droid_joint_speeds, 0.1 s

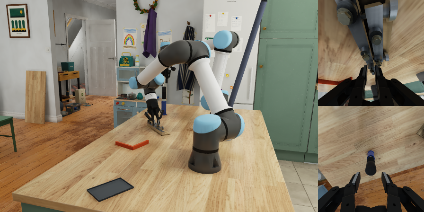R joints -21 -10 110 100 90 -1, 494 -443 275, 1 0 -100, 35 94 0, 50. L joints 38 36 83 87 96 162, 425 -6 61, -35 41 -84, -84 -54 8, 18. Camera -58 1540 522, 28 -94 -21, -96 -29 1

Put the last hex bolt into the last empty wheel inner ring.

[0.00, 0.00, 0.00, 0.00, 0.00, 0.00, 0.41, 0.01, -0.20, 0.31, 0.43, -0.01, 0.32, 0.80]
